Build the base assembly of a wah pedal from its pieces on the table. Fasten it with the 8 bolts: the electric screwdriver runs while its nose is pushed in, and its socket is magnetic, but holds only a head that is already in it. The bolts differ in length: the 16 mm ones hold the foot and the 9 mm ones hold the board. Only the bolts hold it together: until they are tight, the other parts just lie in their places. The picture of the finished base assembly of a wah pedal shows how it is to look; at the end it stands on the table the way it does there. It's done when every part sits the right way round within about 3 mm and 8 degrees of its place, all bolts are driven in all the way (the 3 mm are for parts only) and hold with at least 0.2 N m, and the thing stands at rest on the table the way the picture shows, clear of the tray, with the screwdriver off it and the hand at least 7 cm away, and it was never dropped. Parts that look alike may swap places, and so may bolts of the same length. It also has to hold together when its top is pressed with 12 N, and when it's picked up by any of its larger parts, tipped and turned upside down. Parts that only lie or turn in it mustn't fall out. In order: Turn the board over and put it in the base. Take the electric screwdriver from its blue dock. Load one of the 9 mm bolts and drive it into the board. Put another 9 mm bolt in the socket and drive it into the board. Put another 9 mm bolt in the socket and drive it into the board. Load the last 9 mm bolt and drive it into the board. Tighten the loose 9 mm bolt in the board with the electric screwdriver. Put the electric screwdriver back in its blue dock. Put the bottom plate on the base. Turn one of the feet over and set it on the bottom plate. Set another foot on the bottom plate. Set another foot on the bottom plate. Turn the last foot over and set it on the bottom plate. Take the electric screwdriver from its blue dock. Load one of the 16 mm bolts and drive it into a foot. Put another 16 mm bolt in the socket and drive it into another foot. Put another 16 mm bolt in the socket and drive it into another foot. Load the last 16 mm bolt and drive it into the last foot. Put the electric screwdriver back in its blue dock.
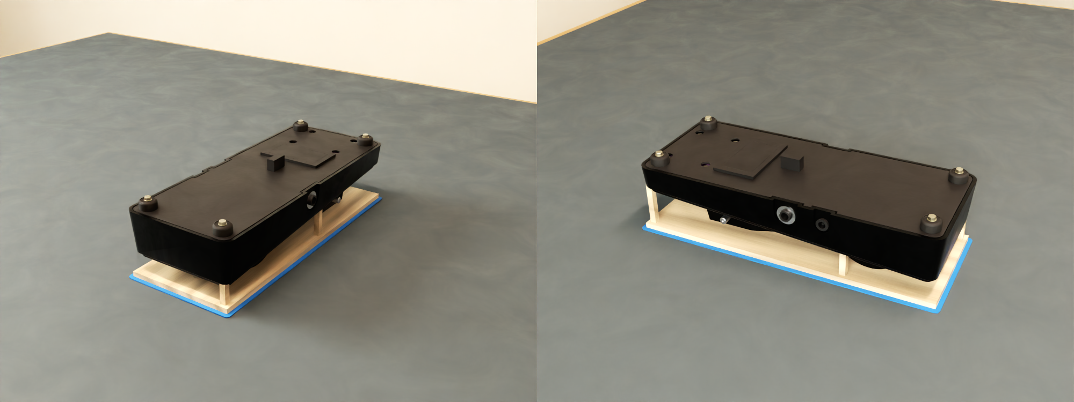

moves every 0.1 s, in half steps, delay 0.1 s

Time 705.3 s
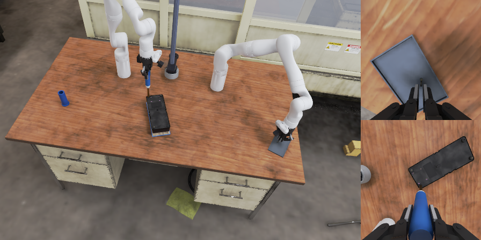C551 R469780556501600500472500404030e421669610 L671837494500600499452500588007e650710553

hold
hold
hold
hold
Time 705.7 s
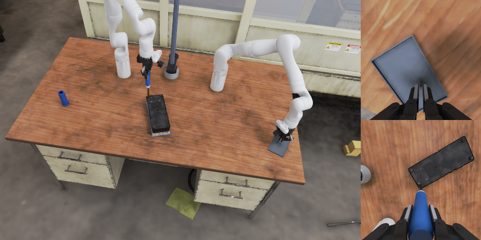C551 R469780556501600500472500404030e421669610 L671837494500600499452500588007e650710553

hold
hold
hold
hold
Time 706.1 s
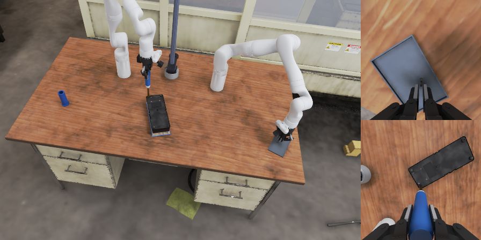C551 R469780556501600500472500404030e421669610 L671837494500600499452500588007e650710553

hold
hold
hold
hold
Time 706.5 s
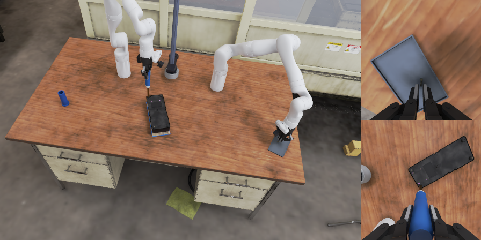C551 R469780556501600500472500404030e421669610 L671837494500600499452500588007e650710553

hold
hold
R498504500 L500502500
R498492502 L502510502500504500500
